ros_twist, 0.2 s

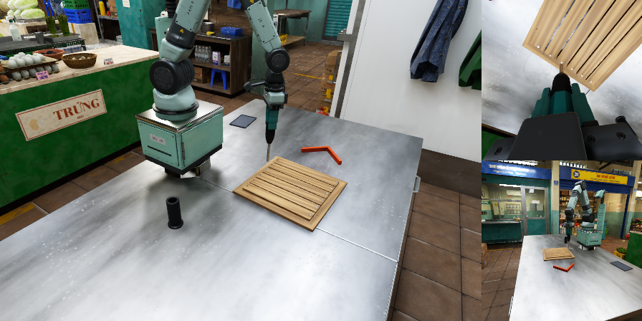R 307 122 224, -1 0 -100, 66 -75 0, 32. Camera 711 -725 649, -45 72 -53, 84 54 2

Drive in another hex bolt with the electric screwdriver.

twist: {linear: {x: -0.001, y: -0.002, z: -0.010}, angular: {x: -0.02, y: -0.04, z: 0.00}}
gripper: {position: 0.022}
